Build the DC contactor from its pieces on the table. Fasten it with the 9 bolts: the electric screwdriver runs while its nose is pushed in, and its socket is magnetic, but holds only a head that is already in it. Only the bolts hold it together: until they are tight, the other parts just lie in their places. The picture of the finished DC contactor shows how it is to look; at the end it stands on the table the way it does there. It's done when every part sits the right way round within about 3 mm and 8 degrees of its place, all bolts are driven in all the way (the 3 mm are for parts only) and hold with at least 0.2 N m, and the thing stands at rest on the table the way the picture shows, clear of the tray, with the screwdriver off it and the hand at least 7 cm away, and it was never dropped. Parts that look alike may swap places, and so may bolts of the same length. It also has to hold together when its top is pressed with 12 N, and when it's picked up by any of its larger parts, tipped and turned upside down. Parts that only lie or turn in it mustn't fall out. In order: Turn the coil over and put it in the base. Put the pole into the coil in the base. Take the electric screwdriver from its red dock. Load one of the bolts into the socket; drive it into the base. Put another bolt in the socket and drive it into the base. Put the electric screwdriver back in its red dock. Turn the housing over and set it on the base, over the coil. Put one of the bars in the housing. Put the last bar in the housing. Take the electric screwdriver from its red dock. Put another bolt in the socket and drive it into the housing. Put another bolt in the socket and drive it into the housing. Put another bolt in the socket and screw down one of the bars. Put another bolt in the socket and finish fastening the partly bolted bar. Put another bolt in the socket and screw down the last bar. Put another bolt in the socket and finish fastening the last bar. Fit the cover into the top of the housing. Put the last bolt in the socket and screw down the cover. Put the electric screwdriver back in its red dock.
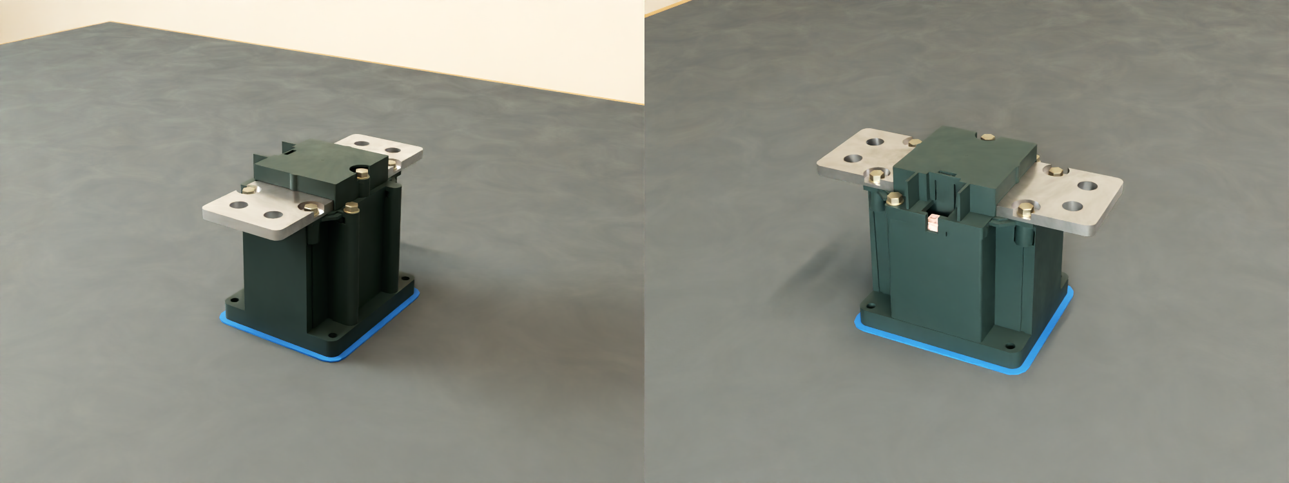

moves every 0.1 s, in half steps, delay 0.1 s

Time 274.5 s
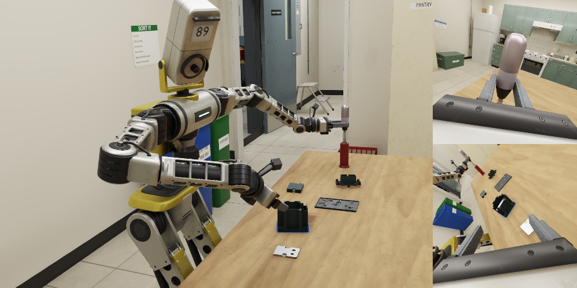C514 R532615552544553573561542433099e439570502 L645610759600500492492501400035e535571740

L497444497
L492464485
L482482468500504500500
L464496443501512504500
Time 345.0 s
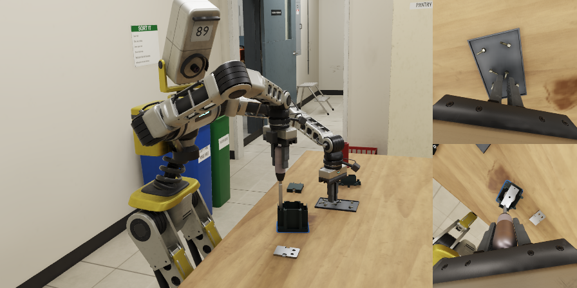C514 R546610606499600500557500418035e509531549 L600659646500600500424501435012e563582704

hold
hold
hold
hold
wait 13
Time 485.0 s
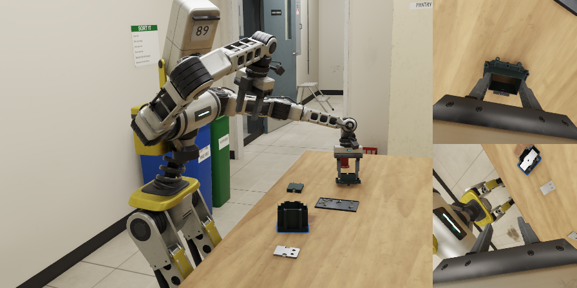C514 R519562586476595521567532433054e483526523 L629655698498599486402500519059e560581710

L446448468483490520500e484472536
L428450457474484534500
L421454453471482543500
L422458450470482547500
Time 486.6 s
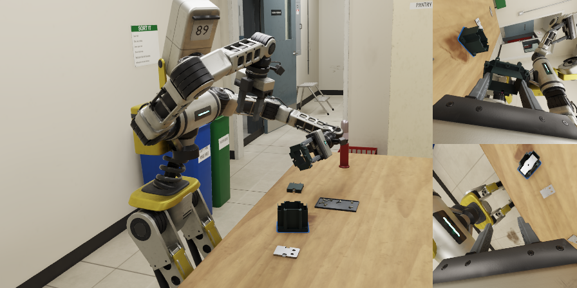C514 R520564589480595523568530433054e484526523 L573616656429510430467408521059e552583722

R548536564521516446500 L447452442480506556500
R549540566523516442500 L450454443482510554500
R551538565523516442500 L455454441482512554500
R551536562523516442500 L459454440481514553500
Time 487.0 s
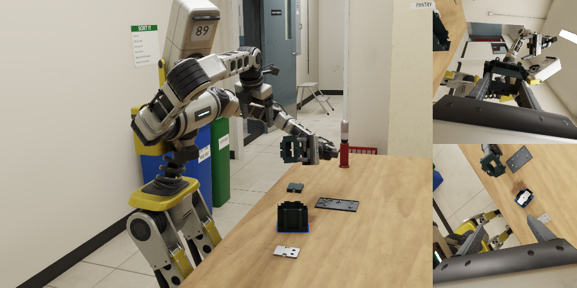C514 R530571602518591536569515429091e481527521 L562606644430471435507406535059e552588720

R546534556519514450500e505478520 L462456437481516550500
R536530548516510464500 L466456436482516546500
R527528535511504479500 L470462441486512535500
R520524522 L477470448490508522500
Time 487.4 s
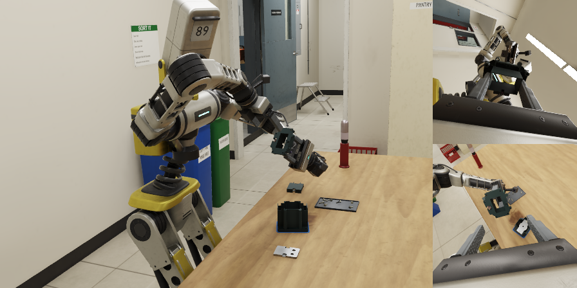C514 R540579614551574544564501423091e483523525 L554596631440438450544422544059e553596712

R518522514 L485478462
R515516511e518500516 L491486478500500503500
R507510507 L496494490
hold
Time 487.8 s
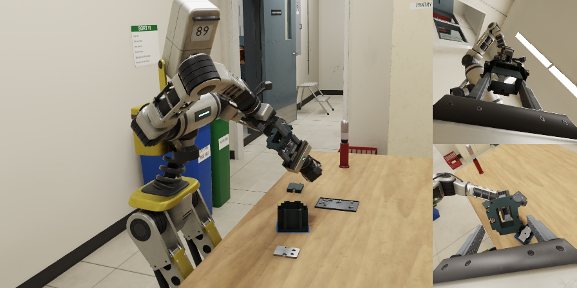C514 R544584618554571545564501423091e488524528 L550591622445430454554429545059e554600707

R500500500 L500500500500500500500
hold
hold
L500500500
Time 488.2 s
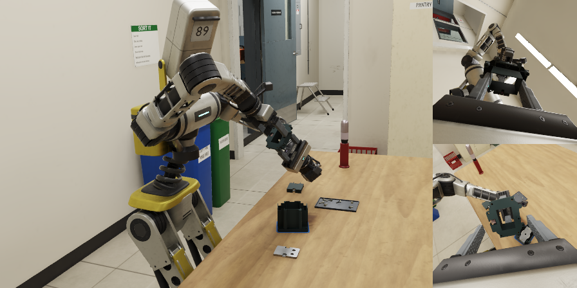C514 R544584618554571545564500423091e489524529 L550591622446430454554429545059e554600707

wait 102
R503504503
R507510507
R509514510
R512516510
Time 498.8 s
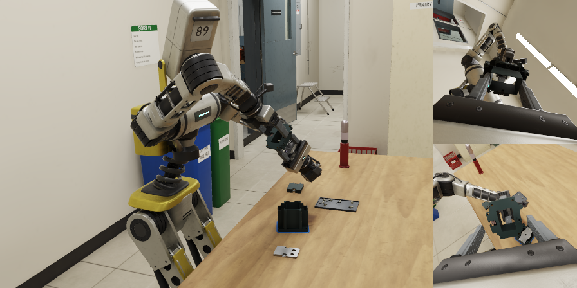C514 R545585619554571545564500423091e490524530 L550591622446430454554429545059e554600707

R512516510
R510514508
R507510505
hold
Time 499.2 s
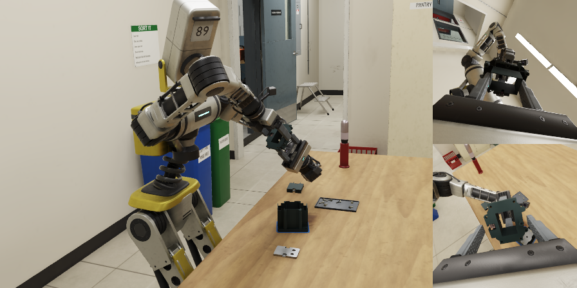C514 R547588621554571545564500423091e494526532 L550591622446430454554429545059e554600707

hold
R500500500499500499471
hold
hold
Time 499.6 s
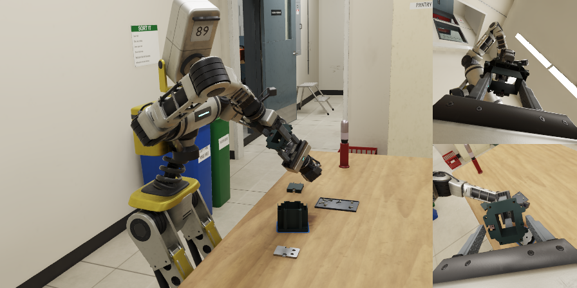C514 R547589621554571545564500423074e494527532 L550591622446430454554429545059e554600707

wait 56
L500500500500500500517
hold
hold
hold
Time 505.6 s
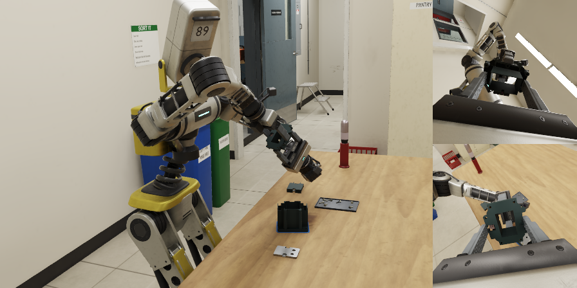C514 R547589621554571545564500423074e494527532 L550591622446430454554429545076e554600707

hold
L506506503
L511514509
R499502493501502501500 L519524515
R498506486501504504500 L525532521
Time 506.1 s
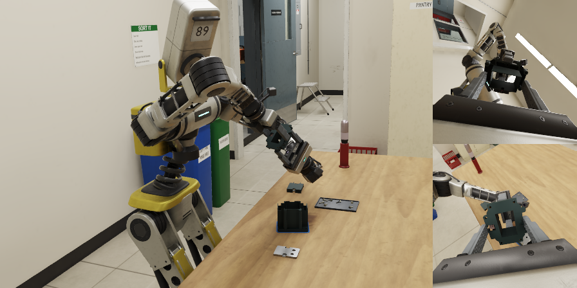C514 R547589621554571545564500423074e494527532 L551593623446430454554429545076e554600707

R501526477501510516500 L518524529e500498503
R507550475497520530500 L502506541
R514566474494528541500e529508523 L486484556
R514572474492532545500 L473466568
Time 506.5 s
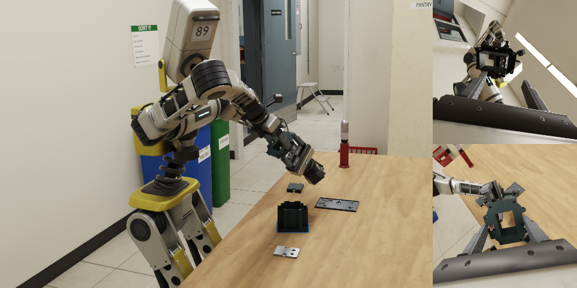C514 R548596616547579539555508417074e495528531 L554596630446430454554429545076e553600709

R515572475491536546500 L467458568
R515572475489538545500 L466460558
R517570477487540542500 L475470544
R515570478484542539500 L484480530
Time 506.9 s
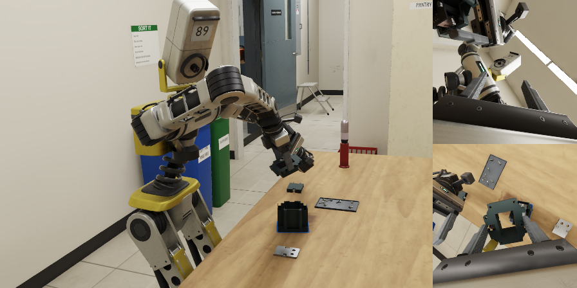C514 R552612611526594522526516405074e504533538 L547588644446430454554429545076e548591723

R515570478480542537500 L492490515
R514570479479540536500 L497496506
R511564485483532526500
R508556490488520514500
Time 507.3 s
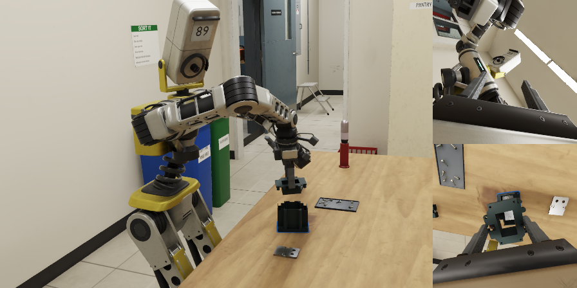C514 R555627606503600504493504400074e513541549 L545586647446430454554429545076e546588727

R505544493494508505500
R503532497
R500518500
hold
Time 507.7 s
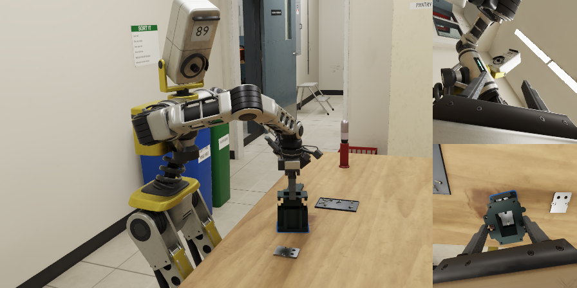C514 R555635605499600500487500401074e517547554 L545586647446430454554429545076e546588727

R500500500
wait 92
R500502500
R501506501
R501510501
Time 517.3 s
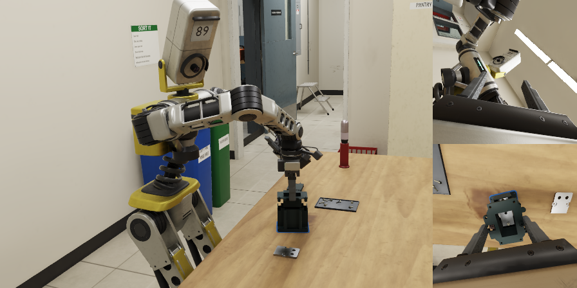C514 R555636605499600500487500401074e517548554 L545586647446430454554429545076e546588727

R500512500
R500512500
R500512500
R500512500
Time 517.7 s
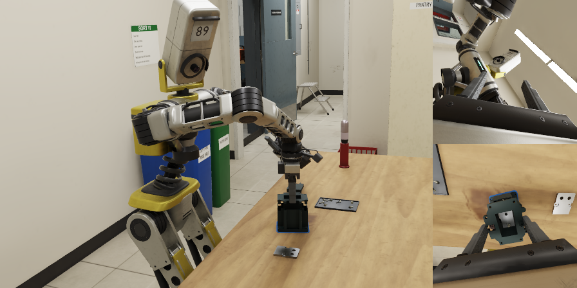C514 R555638605499600500487500401074e518549554 L545586647446430454554429545076e546588727

R499510501e501500507
R499510501
R500510500
R500508500
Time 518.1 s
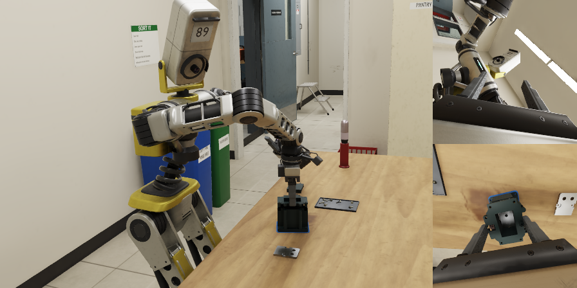C514 R555641606499600500487500401074e518550555 L545586647446430454554429545076e546589727

R500508500
R500506500
R500506500
R501504499
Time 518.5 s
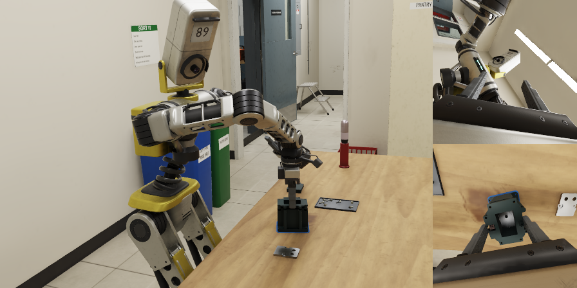C514 R555642605499600500487500401074e518551556 L545586647446430454554429545076e546589727

R501504499
R500504500
R500504500
R499504501
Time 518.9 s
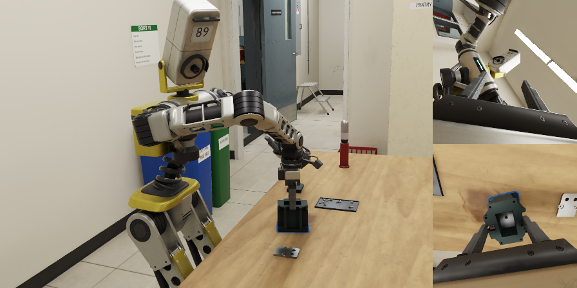C514 R555643605499600500487500401074e519552556 L545586647446430454554429545076e546589727

R500504500
hold
R500502500
hold
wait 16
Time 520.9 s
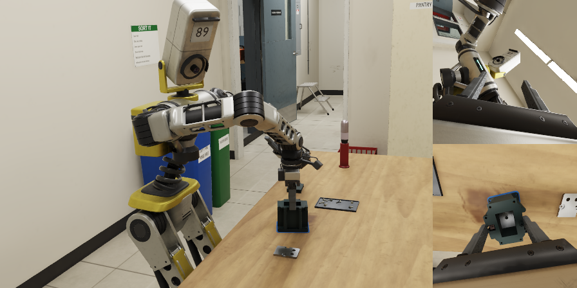C514 R555644606499600500487500401074e519552556 L545586647446430454554429545076e546589727

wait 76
R500502500500500500514
R500502500500500500509
hold
hold
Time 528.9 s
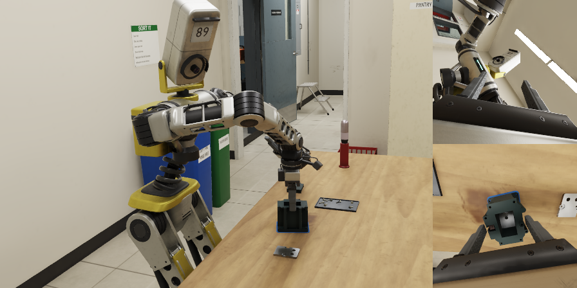C514 R555644605499600500487500401083e519552556 L545586647446430454554429545076e546589727

R500496500
R500486500
R499472499
R499458493500502500500
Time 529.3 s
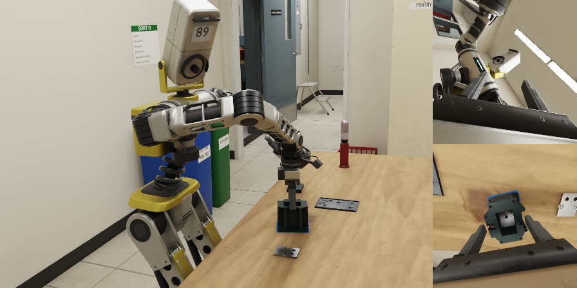C514 R555642605499600500487500401083e518552556 L545586647446430454554429545076e546589727

R497450479500502500489
R492454450500506500500
R485464424501510501500
R483484407500512503500
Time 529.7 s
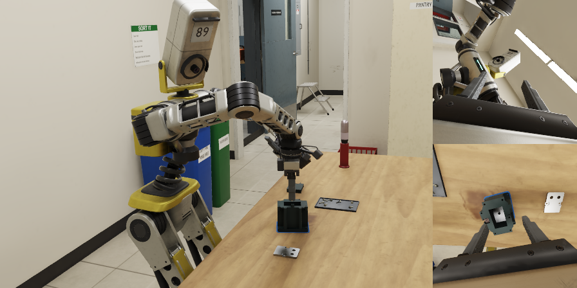C514 R554633598500600500484500401072e515545550 L545586647446430454554429545076e546589727

R483504402500512503500
R482526403500512503500
R483542407500512503500
R483556413500512503500e475522455
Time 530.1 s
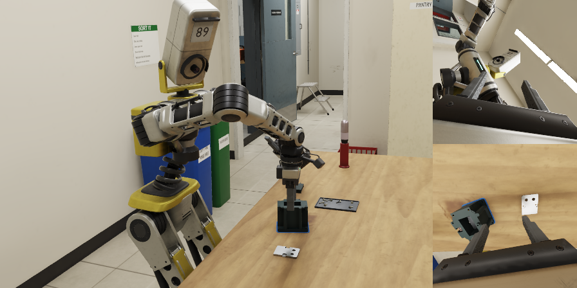C514 R550635577498600501475500403072e507544535 L545586647446430454554429545076e546589727

R484564423500512500500e475538455
R486568434500512500500e478558455
R488568446500510503500e479570462
R492558464499506501500 Le501498499
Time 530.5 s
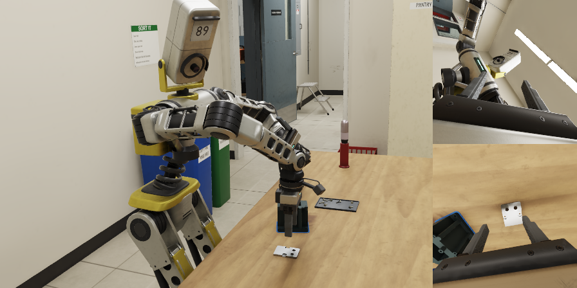C514 R547648562497600501466500406072e501553525 L545586647446430454554429545076e546588727

R494548481e496536493
R500532494499502499500 Le503496497
R500524500
R501508501
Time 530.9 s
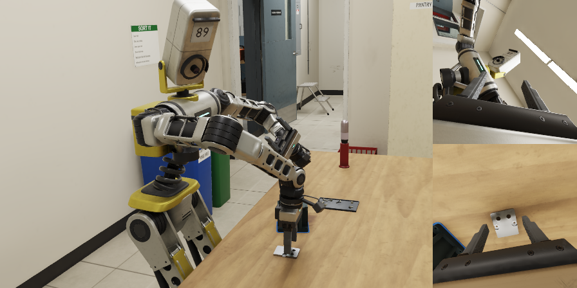C514 R546658558497600501464500407072e500561523 L545586647446430454554429545076e546589727

hold
hold
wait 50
R500504500
R500512500
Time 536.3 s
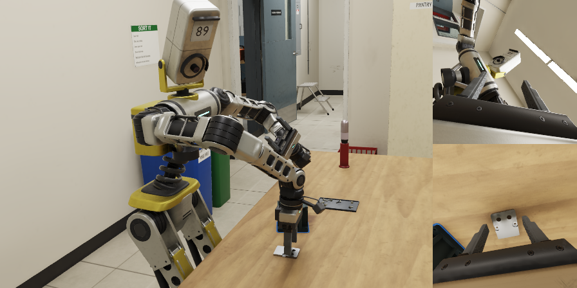C514 R546658558497600501464500407072e501562523 L545586647446430454554429545076e546588726

R499520501
R499520501e499522499
R499516501
R500510500e493520493
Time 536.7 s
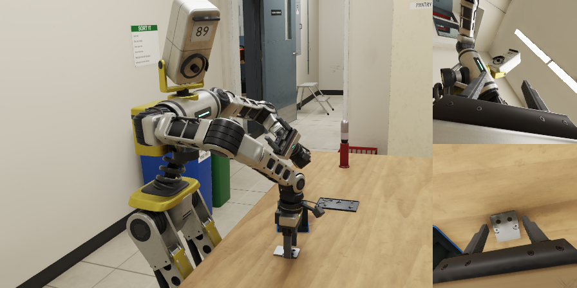C514 R546662558497600501464499407072e501564523 L545586647446430454554429545076e546588727

Le502494496
Re496508496
Le502496496
R499502501501500501500
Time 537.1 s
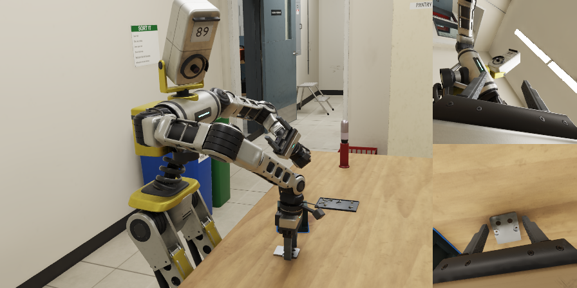C514 R546663558497600501464500407072e500567523 L545586647445430454554429545076e546588727

R500500500501500499470
R500502500500500500500
R500498500
hold
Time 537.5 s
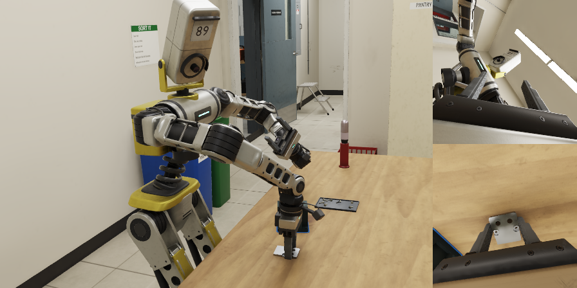C514 R546663558497600501464500407054e500567523 L545586647446430454554429545076e546588726

hold
hold
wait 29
R500494500
R500484500
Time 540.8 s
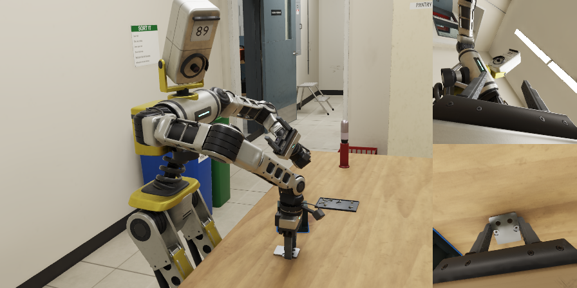C514 R546663558497600501464500407054e500567523 L545586647446430454554429545076e546588726

R504466504500498500500
R509444516
R514430530500494500500
R523424546501492499500
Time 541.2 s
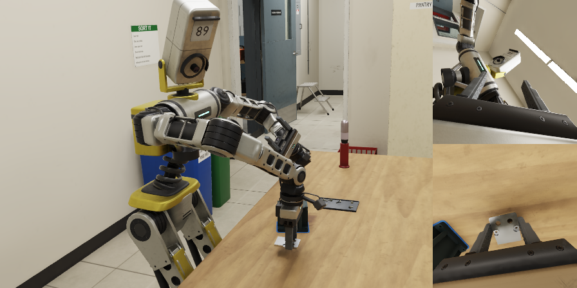C514 R547654561497600501465500406054e500563522 L545586647446430454554429545076e546588726

R530426559501490499500
R535430565499488499500
R538436571499488499500
R542446578500488497500
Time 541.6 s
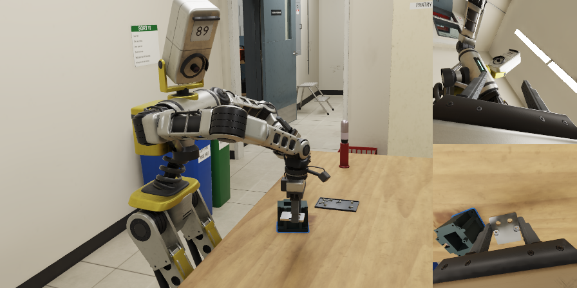C514 R554639573498600501473500404054e504556528 L545586647446430454554429545076e546588726

R543458583500488497500
R546474586500488497500
R544490584501490499500
R540508577500492500500
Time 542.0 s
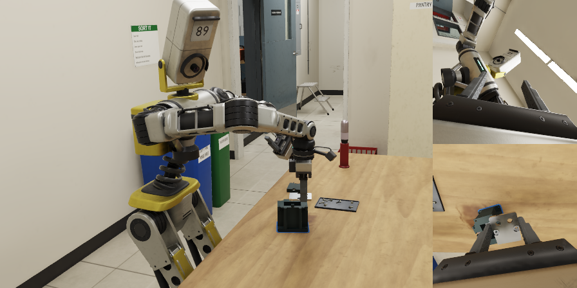C514 R563631591499600501482500402054e513554541 L545586647446430454554429545076e546588726

R531522561499492499500
R520534536
R509536516
R504528504501500499500
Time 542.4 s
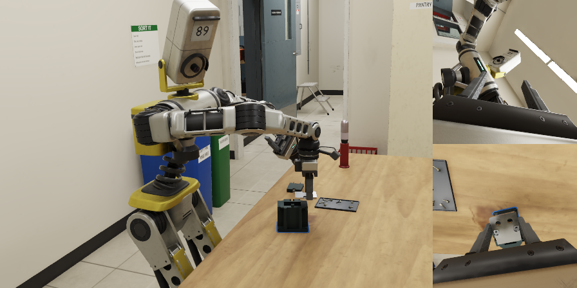C514 R569637602500600500486500401054e519559554 L545586647446430454554429545076e546588726

R501518501
hold
hold
hold
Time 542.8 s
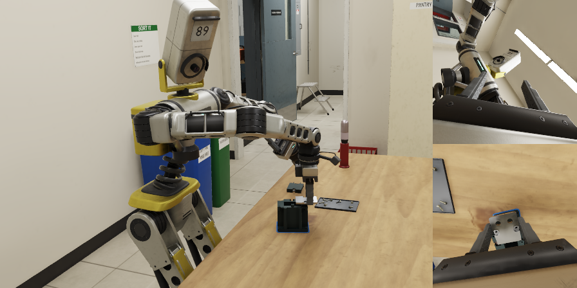C514 R569640603500600500486501401054e520562555 L545586647446430454554429545076e546588726

hold
hold
R500500500
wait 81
R500500500
R500504500
R500508500
R500508500
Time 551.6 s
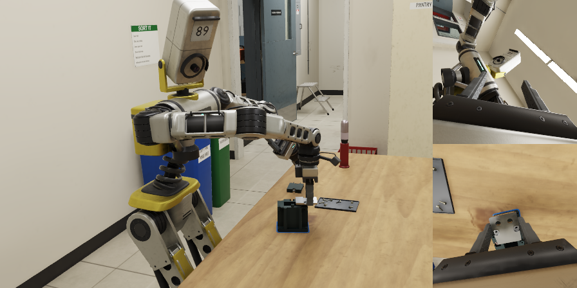C514 R569641603500600500486500401054e520562555 L545586647446430454554429545076e546588726

R500506500
R500504500
R500504500
hold
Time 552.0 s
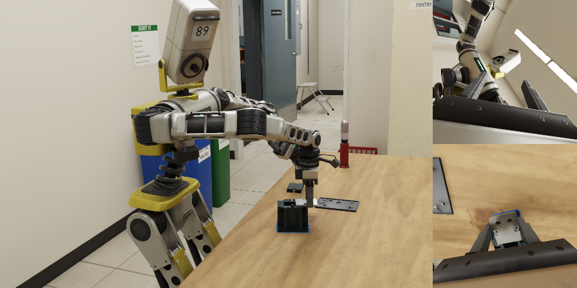C514 R569642603500600500486500401054e520563556 L545586647446430454554429545076e546588726

hold
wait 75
R500498500500500500515
R500500500500500500509
hold
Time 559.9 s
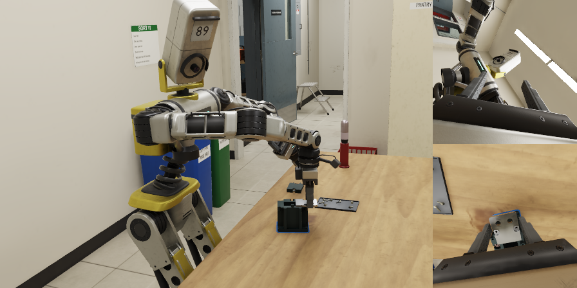C514 R569642603500600500486500401070e520563556 L545586647446430454554429545076e546588726

hold
hold
R500492500 L504494504
R500480500 L512486513
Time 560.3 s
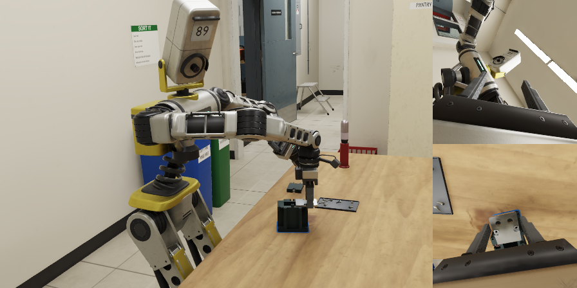C514 R569642603500600500486500401063e520563556 L545586647446430454554429545076e546588726

R498470491 L528476528500498506500
R491466481500498500500 L547466546499492511500
R482472457500494500500 L565460560502486520500
R471480432500486500500 L573458568502480528500
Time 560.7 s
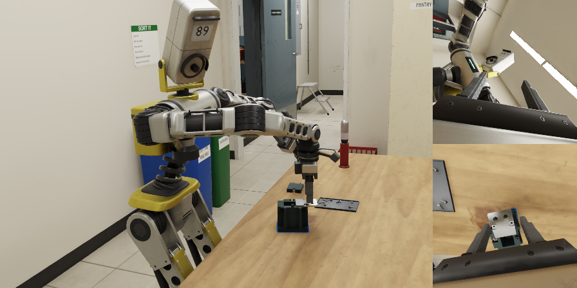C514 R568636600500600500487500401063e519560553 L553580654452427452556432547076e544584730

R463488412500476500500 L577462573503476536500
R459496405501466501500e453482419 L579468577502472538483
R458500400501460501500 L580476582504472540500
R458502400500458500508 L581484583504472540500
